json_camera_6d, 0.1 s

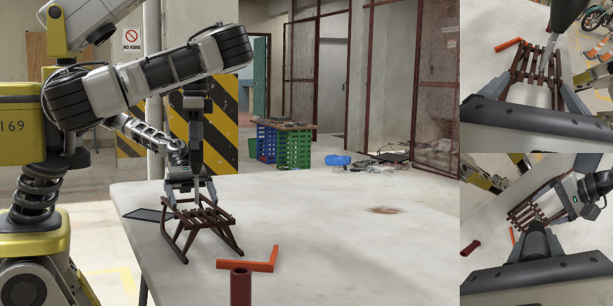R -87 -24 1253, 1 99 16, 2 -16 99, 37. L -94 130 1315, 31 64 -70, -93 6 -35, 103. Base. Camera 447, 0 -99 -16
{"right": {"position": [-0.087, -0.024, 1.253], "rotation": [-1.000, 0.002, 0.020, 0.019, -0.164, 0.986], "gripper": 0.037}, "left": {"position": [-0.094, 0.130, 1.315], "rotation": [0.183, -0.765, -0.618, -0.935, 0.060, -0.351], "gripper": 0.103}, "base": [0.000, 0.000, 0.000]}

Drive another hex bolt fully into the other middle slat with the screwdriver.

{"right": {"position": [-0.091, -0.020, 1.255], "rotation": [-1.000, 0.002, 0.019, 0.018, -0.164, 0.986], "gripper": 0.027}, "left": {"position": [-0.095, 0.134, 1.317], "rotation": [0.186, -0.757, -0.626, -0.935, 0.060, -0.350], "gripper": 0.103}, "base": [0.000, 0.000, 0.000]}
